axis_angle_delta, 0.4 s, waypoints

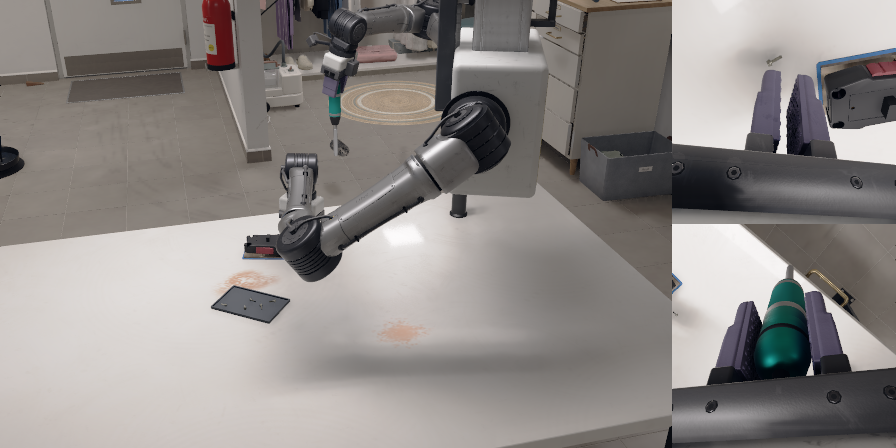R 403 -339 329, 24 -8 -97, -33 -95 0, 32. L 426 6 71, 2 7 -100, 97 -26 1, 9. Base. Camera 62 1578 948, 16 -87 -46, -99 -17 -2

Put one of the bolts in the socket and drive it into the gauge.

right position: 0.1 0.0 0.1; gripper: 0.0
left position: 0.4 0.1 -0.1; rotation: -0.09 0.00 1.00 34.9; gripper: 0.9
base: 0.0 0.0 0.0
